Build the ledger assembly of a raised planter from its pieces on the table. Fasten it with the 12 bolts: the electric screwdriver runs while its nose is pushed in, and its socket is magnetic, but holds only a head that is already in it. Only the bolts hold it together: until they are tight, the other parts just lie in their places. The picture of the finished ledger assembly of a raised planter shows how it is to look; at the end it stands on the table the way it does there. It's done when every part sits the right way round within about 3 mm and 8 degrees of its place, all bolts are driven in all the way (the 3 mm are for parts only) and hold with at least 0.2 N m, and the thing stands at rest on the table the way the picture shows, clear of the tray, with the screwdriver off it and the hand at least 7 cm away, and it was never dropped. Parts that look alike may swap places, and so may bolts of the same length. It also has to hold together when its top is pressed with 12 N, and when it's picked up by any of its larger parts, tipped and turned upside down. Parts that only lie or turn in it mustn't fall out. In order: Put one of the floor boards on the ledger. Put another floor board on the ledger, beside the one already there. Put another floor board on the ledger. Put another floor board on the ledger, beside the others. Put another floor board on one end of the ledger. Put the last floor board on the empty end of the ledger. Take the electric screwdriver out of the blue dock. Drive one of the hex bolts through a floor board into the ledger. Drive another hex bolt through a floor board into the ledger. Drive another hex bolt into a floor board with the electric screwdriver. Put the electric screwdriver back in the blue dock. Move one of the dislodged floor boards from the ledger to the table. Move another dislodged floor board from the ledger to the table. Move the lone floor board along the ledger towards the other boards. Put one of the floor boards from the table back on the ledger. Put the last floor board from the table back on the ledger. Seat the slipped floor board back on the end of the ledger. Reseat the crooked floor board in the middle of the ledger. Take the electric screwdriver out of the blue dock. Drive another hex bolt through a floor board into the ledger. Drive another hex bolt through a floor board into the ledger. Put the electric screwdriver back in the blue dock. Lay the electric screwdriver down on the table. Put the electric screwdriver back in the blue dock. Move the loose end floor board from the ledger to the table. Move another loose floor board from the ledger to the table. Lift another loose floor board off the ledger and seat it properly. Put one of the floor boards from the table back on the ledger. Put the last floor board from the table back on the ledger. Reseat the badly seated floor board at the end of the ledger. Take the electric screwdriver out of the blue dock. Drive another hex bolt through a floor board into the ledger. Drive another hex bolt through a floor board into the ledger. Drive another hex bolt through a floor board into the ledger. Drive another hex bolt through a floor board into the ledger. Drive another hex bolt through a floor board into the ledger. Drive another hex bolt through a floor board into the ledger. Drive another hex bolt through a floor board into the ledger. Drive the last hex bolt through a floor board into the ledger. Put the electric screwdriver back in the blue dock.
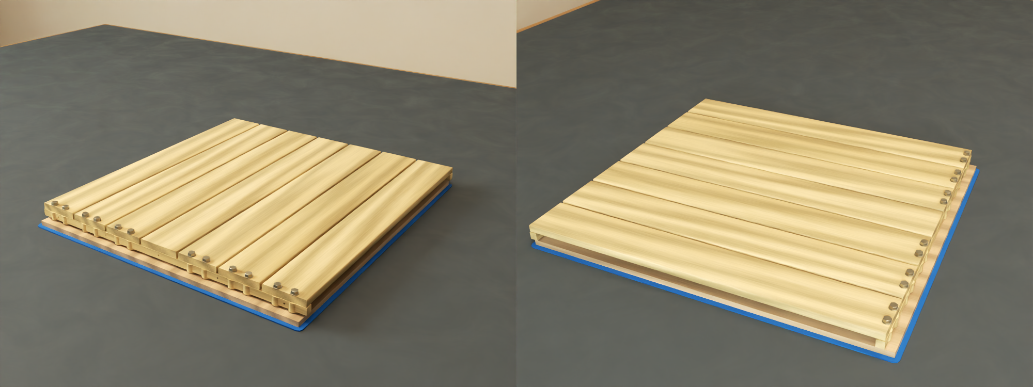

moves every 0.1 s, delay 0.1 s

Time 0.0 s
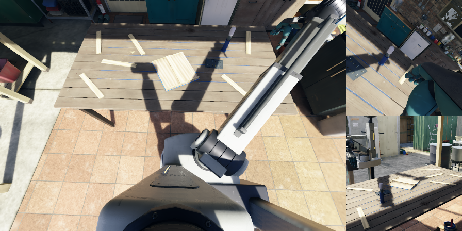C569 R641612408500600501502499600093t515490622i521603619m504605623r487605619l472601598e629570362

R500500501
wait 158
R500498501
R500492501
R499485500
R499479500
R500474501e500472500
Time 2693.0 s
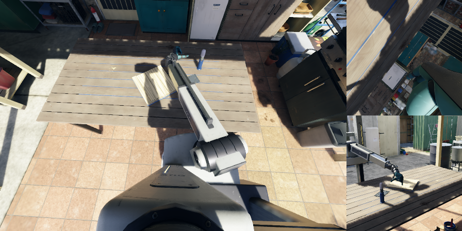C569 R520685463585521549447521582065t515490622i516603619m506536587r491531578l481532571e500658394

hold
hold
hold
hold
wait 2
R499498499499502502500t500504500i500497501
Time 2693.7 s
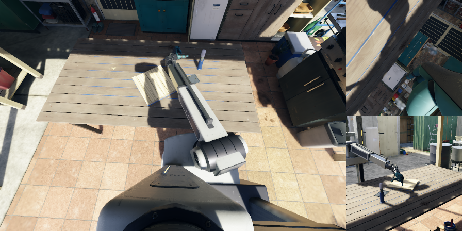C569 R520685463585521549447522582065t515490622i516603619m506536587r491531578l481532571e500658394

R496494497498506505500t500507500i499494502
R494494496498510508500t500510500i499491503
R493496497497513510500t500510500i500490503
R493499497497514512500t500510496i500490498
R493500496498514512500t500511489i500489491
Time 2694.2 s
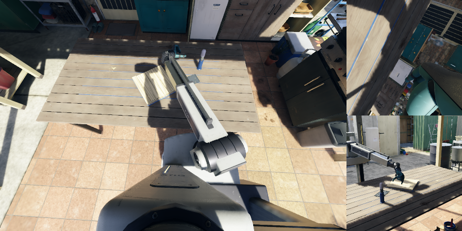C569 R516684460588539529462517591042t515505620i515589621m506536587r491531578l481532571e493651398

R493501494498515512500t500510488i500489486
R493502493498515512500t501508489i501491486
R493501494499514513500t501506493i501497493
R494501495500514513500t500502498i500501500
R493502495501514512500t500507498i501494499m500499498r500499497l501500498
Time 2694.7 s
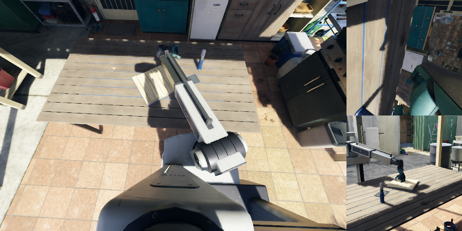C569 R512685456582557507482513598027t516516607i516580607m506536587r491531578l481532571e487645403

R492502494501514512500t501512498i502487496m500498496r500499496l502499496
R492502493501514513500t501514496i502485494m500498496r500499496
R493503493502514513500i502491495m500498496r500499496l502500496
R494503492503513512500t500491501i499510501m500501503r500501502l500501502
R494504492503513512500m500501503l499501504
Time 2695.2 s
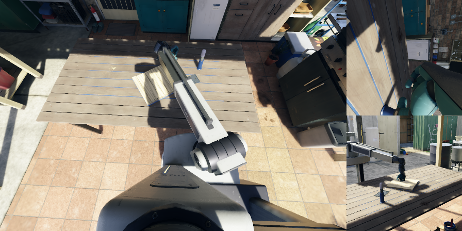C569 R507688451566574491505508600008t517528604i518568603m506534583r491530575l483531566e485642406

R494505491504514513500
R493505491505514513500m500502502
R493504490505513512500
R493504490505513511500m500501501l501501501
R493504491506513512500
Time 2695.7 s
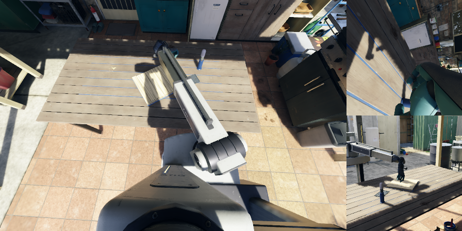C569 R502691446544588484529503596025t516517606i517579605m506536587r491531578l482532570e485640403

R492505491507513512500
R492506490508513511500
R493507490508513510500
R493507491508513510500
R492507490509513510500
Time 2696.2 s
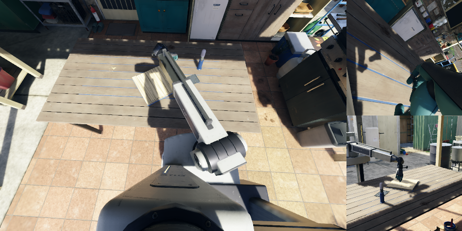C569 R497694440521597490552498586025t516517606i517579605m506536587r491532578l482532570e485641397

R492508489510513509500
R492509488510513509500
R491510488511512509500
R491510487511512508500
R492512487511513507500
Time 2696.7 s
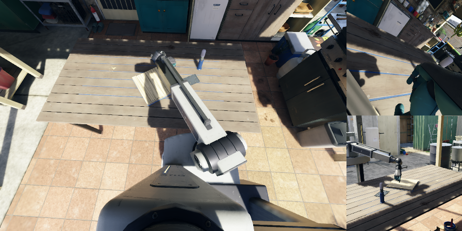C569 R491700434504600507571492570025t516517606i517579605m506536587r491532578l482532570e482647387

R491514488512513506500
R492518488512512506500
R493519488511510505500
R494520490508507503500
R496520494
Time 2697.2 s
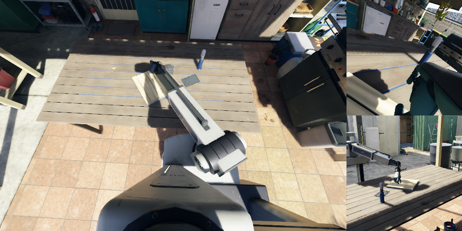C569 R486709428498596527585488552025t516517606i517579605m506536587r491532578l482532570e478658377

R498515497
hold
R501501500
hold
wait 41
R501501501499500502500
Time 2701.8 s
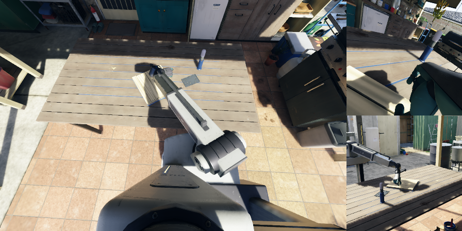C569 R486713428497596527585488552025t516517606i517579605m506536587r491532578l482532570e477661376

R500504501495500505500
R499507500492500507500
R498507500491500507500
R499506501491500508500
R500505501491500508500
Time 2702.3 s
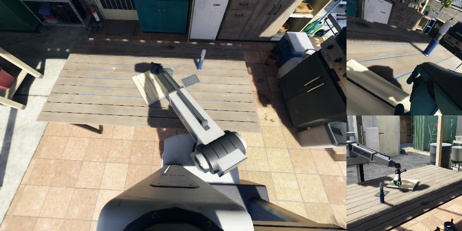C569 R484717427485598513585506552025t516517606i517579605m506536587r491532578l482532570e480659381

R500506500491500508500
R500506500491500508500
R499505500493500507500
hold
R501501500499500501500
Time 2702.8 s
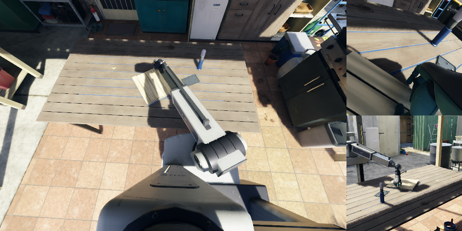C569 R483719427475597502584521550025t516517606i517579605m506536587r491532578l482532570e484658387

hold
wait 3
R501501500
R501502500
R501503501
hold
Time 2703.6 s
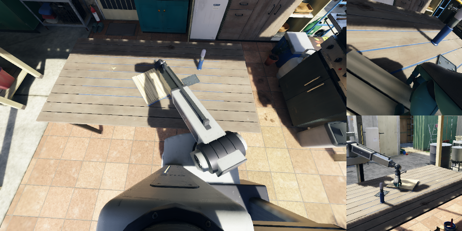C569 R483720426475597502584521550025t516517606i517579605m506536587r491532578l482532570e485659387

R501501501
R501501500
R500502500
R500500501t499500500
Rt499500500
hold
R501500500
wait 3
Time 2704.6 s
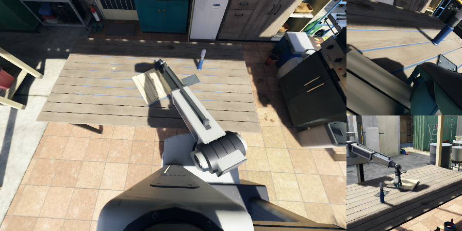C569 R483720427475597502584521550025t516517606i517579605m506536587r491532578l482532570e484659387

R502501501
R504501502
R504501502
R503502502
hold
R501501501
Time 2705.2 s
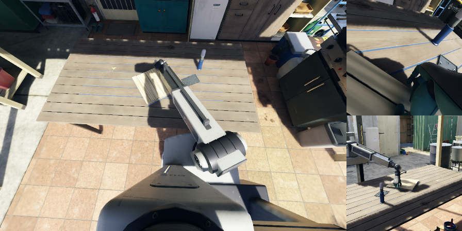C569 R484720427474597502584521550025t516517606i517579605m506536587r491532578l482532570e485659388

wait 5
R502501501t501500500
R503501502
R503501502
R503501502
R503501502
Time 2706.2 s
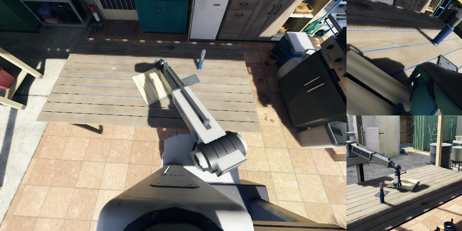C569 R485721428475597502584521550025t517517606i517579605m506536587r491532578l482533571e486659388

R503500502t499500500
R503500502
R503499502
R503499502
R503499502
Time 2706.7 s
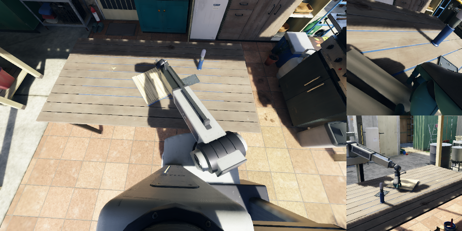C569 R487721429475597502584521550025t516517606i517579605m506536587r491531578l482533571e487659389

R503499502
R504499502
hold
hold
hold
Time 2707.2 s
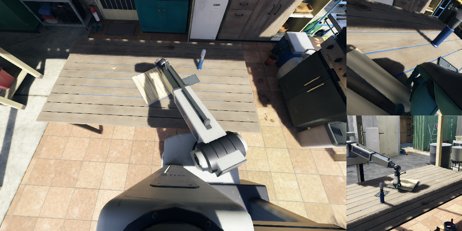C569 R488720429475597502584521550025t516517606i517579605m506536587r491531578l482533571e488659389

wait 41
R501499501
R501497501
R501496500
R501496500
R500496500
R500496500
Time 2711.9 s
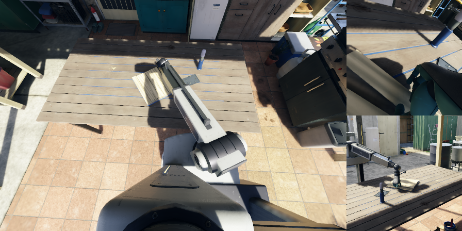C569 R488719429475597502584521550025t516517606i517579605m506536587r491531578l482533571e488658389

R500494500499501497500
R499490500499502493500
R498488500499503490500
R498488500499503489500
R499489500499503489500
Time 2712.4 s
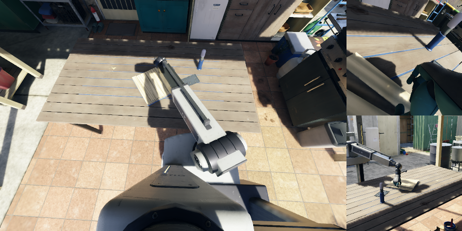C569 R487713429488599501588510547025t516517606i517579605m506536587r491531578l482533571e481655390

R499489500499503489500
R500492500499502492500
R501497500499501496500
hold
R500500501
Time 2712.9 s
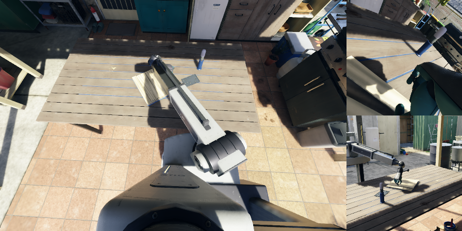C569 R487710429500600500590500544025t516517606i517579605m506536587r491531578l482533571e475654392

hold
hold
Ri500500501
Rt501497504i500504507m500503507
Rt502490510i502513513m499517523
Rt501481514i504520513m499538534
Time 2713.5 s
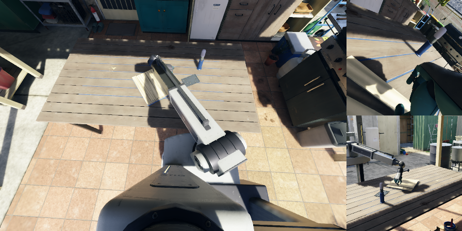C569 R487710429500600500590500544029t516516609i516581609m506538591r491531578l482533571e475654392

Rt497479511i506517508m500557529
Rt498483505i505509502m501547514
Ri504505499m501533502
Rm501515498
Rt500498500
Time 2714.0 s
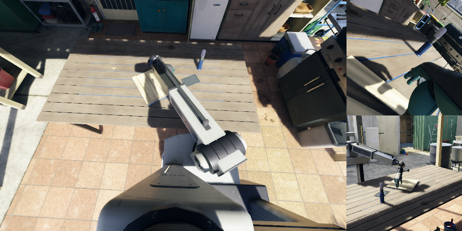C569 R487710429499600500590500544093t516491622i524602619m506602623r491531578l482533571e475654392

Rt499503501i500499501m500498500
Rt499507500i500496501m500492500
Rt500511500i500493502m500489500
Rt500511500i500491502m500489500
Rt500511500m500489500
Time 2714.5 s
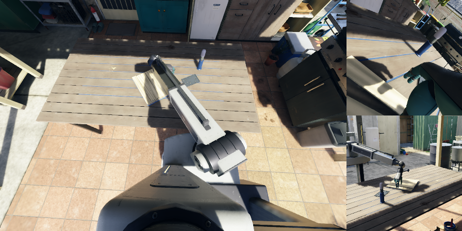C569 R487710429499600500590500544082t515499622i524598621m506595623r491531578l482533571e475654392

Rt500511500i500493502m500489500
Rt500510500i500492501m500489500
Rt500507500i500490501m500495500
Rt500506500m500495500
Ri500494500
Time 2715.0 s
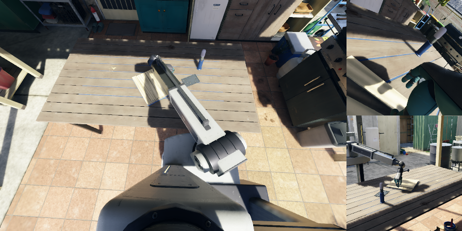C569 R487710429499600500590500544055t515513622i524585623m506581623r491531578l482533571e475654392

Rt500497500i500498500m500499500
Rt500500499i500495500m500496500r500499499l500499499
Rt500507499i499492500m500494499r500499496l501499496
Rt501513498i499490499m500492498r500499496
Rt501513498r500499496l502499496
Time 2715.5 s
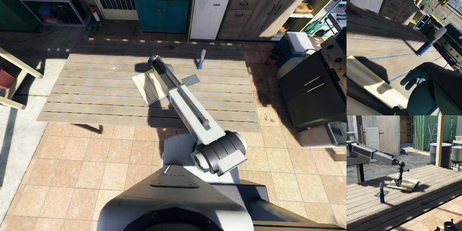C569 R487710429499600500590500544038t515521621i523574623m506573622r491531575l483532568e475654392

Rt500496501i501504500m500505501r500501503l499501502
Ri501507501r500501503l499500502
hold
Rr500500502l500500502
Rl500501502
